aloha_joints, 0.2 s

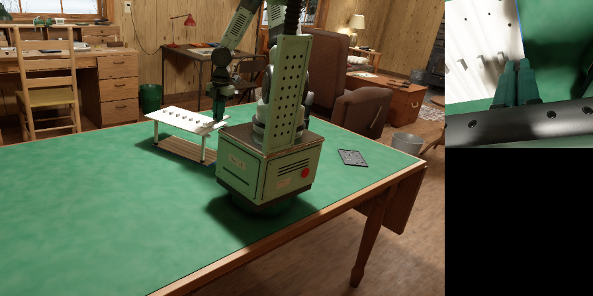R joints 35 26 40 142 -43 24 -66, 292 -26 947, -1 1 -100, -95 -33 1, 7. Camera -661 738 1392, 69 -58 -42, -61 -79 8
[0.610, 0.452, 0.697, 2.484, -0.744, 0.413, -1.159, 0.07]

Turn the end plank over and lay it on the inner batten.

[0.540, 0.498, 0.574, 2.491, -0.860, 0.345, -1.089, 0.00]
